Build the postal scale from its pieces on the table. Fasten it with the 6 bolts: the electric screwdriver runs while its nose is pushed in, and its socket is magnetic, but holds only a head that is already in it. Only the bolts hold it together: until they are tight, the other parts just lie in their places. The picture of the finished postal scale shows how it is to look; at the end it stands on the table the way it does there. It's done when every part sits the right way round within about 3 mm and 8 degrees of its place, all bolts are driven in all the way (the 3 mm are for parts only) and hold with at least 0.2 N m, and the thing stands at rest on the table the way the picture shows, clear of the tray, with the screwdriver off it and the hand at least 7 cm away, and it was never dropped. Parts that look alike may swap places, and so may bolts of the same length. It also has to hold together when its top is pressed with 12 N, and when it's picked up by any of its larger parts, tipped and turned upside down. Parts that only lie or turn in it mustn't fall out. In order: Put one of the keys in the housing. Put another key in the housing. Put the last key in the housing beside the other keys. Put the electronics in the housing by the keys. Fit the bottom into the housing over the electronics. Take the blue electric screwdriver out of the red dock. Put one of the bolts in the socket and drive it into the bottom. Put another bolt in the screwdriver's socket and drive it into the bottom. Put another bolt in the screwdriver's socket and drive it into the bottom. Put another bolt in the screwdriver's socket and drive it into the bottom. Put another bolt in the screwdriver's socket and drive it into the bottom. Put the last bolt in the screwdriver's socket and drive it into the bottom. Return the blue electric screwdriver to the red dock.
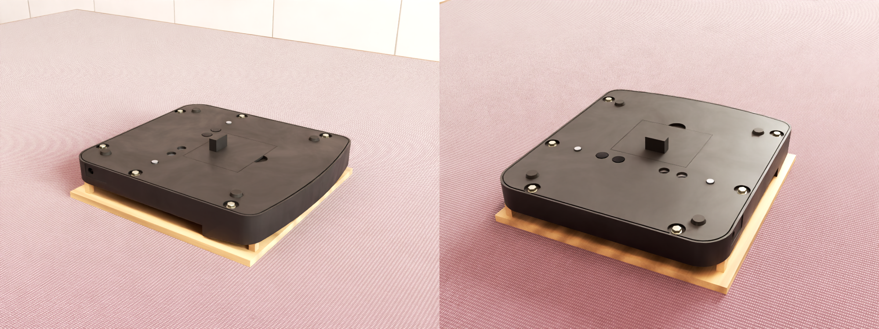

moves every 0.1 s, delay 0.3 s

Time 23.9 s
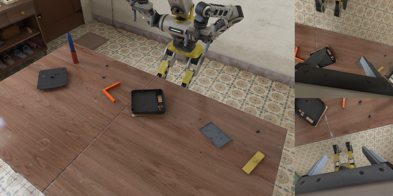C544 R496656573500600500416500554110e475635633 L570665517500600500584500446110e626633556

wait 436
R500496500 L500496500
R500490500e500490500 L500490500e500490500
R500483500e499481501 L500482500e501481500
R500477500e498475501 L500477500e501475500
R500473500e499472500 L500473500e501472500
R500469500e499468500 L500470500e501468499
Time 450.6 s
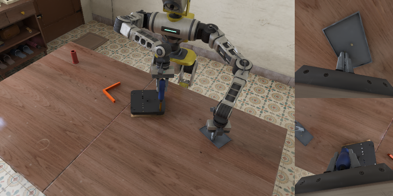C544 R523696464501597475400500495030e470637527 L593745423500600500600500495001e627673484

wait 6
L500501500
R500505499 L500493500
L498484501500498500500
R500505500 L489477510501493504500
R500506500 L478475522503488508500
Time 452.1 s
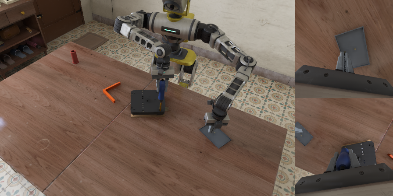C544 R523697464501597475400500495030e470637527 L584734431490599502599510512002e633669487

R500505500 L464486537510481512500
L464488537511481512500
L464491537512482512500
R500505499 L464493537513482512500e506500504
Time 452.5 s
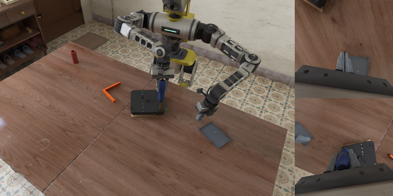C544 R523697464501597475400500495030e470637527 L568727448470595508587524542002e639669490

R500506499 L463495538513482512500
L462497538514482511500
R500505500 L461500537514482511500
L461503536515483511500
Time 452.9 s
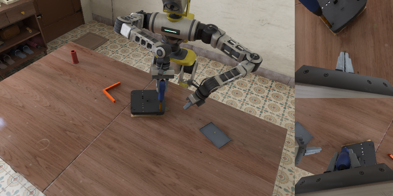C544 R523697464501597475400500495030e470638527 L552724464451586514567527569002e642669492

L461505538516484511500
L461506539517485511500
L462506539517486510500
L464507536516488509500
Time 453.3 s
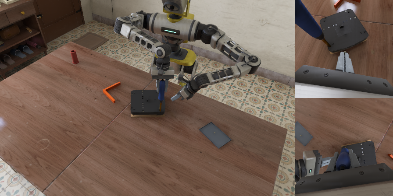C544 R523697464501597475400500495030e470638527 L535725481434574517543518589002e640674492

L475513524512492506500
L488519512506496503500
L496517504
L500511501
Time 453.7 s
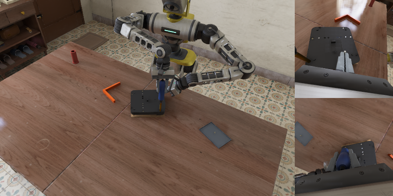C544 R523697464501597475400500495030e470638527 L521729496423560520525501597002e634682490

L501508499500500500500
L501507499
hold
hold
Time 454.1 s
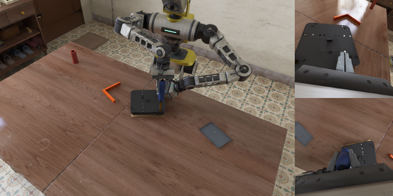C544 R523697464501597475400500495030e470638527 L520734497422559519524500597002e633685490

hold
hold
hold
hold
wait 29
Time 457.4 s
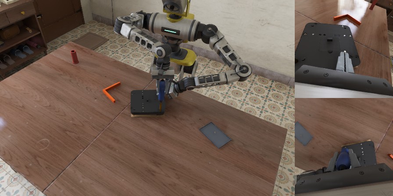C544 R523697464501597475400500495030e470638527 L520734497421558519524500597002e633685491

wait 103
R500504500
R500500499
R500497499
R500495499
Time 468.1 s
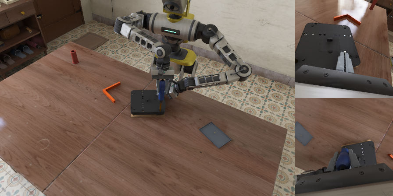C544 R523697464501597475400500495030e470638527 L520734497421558519524500597002e633685491

R500492500
R500487500
R500486500 L501502500
R500485501500500499500 L501498500
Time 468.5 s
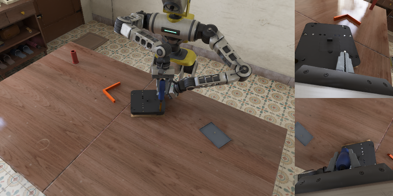C544 R523696464501597475400500495030e470637527 L520734497421558520524500597002e633685491

R496483505499501497500 L501493500
R486482513496505492500 L500487500
R478483520495508488500 L500484495500501499500
R472486523495509485500 L501482486499503497500
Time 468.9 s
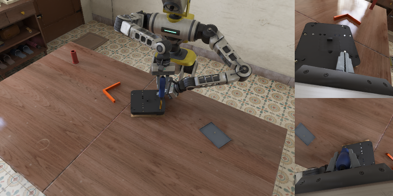C544 R523690464502597475400501495030e469634529 L520733497422559520524500597002e633684491

R471489524495509483500 L502484476498506496500
R469493526495510482500 L502491468498508495500
R468497525496509482500e453515545 L501497465499509495500
R470499523497508483500 L501503467499509495500
